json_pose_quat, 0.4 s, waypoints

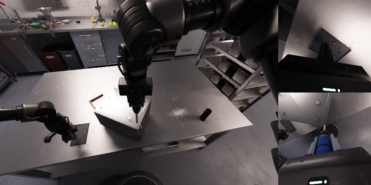R 395 10 1149, -1 0 -100, 0 -100 0, 37. L 388 412 799, 1 -1 -100, 85 52 0, 2. Base. Camera 131 0 1497, 68 0 -73, -1 -100 0
{"right": {"position": [0.395, 0.010, 1.149], "rotation": [0.001, 1.000, 0.000, -0.003], "gripper": 0.037}, "left": {"position": [0.388, 0.412, 0.799], "rotation": [0.005, 0.490, 0.872, -0.002], "gripper": 0.002}, "base": [0.000, 0.000, 0.000]}

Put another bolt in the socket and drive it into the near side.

{"right": {"position": [0.409, 0.001, 1.165], "rotation": [-0.004, 1.000, -0.001, -0.001], "gripper": 0.000}, "left": {"position": [0.402, 0.381, 0.872], "rotation": [0.044, 0.643, 0.765, -0.016], "gripper": 0.000}, "base": [0.000, 0.000, -0.001]}
